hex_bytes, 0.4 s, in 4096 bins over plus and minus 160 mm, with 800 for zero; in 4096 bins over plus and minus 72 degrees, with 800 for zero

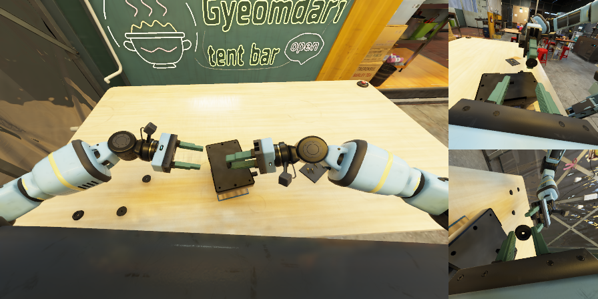R 24 378 238, -95 31 2, -31 -95 0, 33. L -82 387 263, 97 22 -3, -6 10 -99, 54. Base. Camera 575, 0 80 60, 100 0 0

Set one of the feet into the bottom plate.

8AB7868D4AE47FA80BB9555F82450077555E934825800800800
